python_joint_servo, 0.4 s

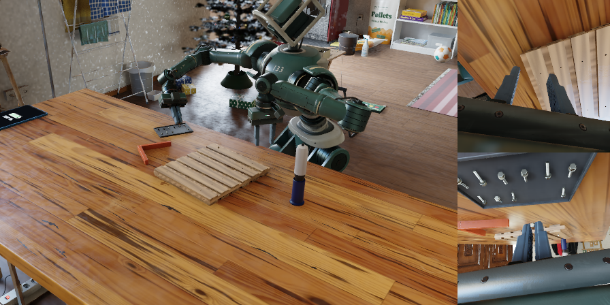R joints 80 58 -88 99 -53 57 -75, 466 -143 817, -1 75 -66, -99 -12 -12, 6. L joints 125 81 -107 137 -73 99 -41, 287 298 893, -2 0 -100, 99 -12 -2, 42. Torso joints 243. Base. Camera 965 1601 1592, -34 -82 -45, -93 38 2
right.servo_j([1.397, 1.009, -1.542, 1.721, -0.923, 0.987, -1.301])
right.gripper.move(0.006)
left.servo_j([2.181, 1.415, -1.863, 2.385, -1.278, 1.726, -0.718])
left.gripper.move(0.042)
torso.move(0.243)
base.move(0.000, 0.000, 0.000)

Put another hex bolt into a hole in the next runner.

right.servo_j([1.465, 0.905, -1.578, 1.845, -1.134, 0.883, -1.534])
right.gripper.move(0.000)
left.servo_j([2.168, 1.418, -1.860, 2.392, -1.290, 1.720, -0.713])
torso.move(0.246)
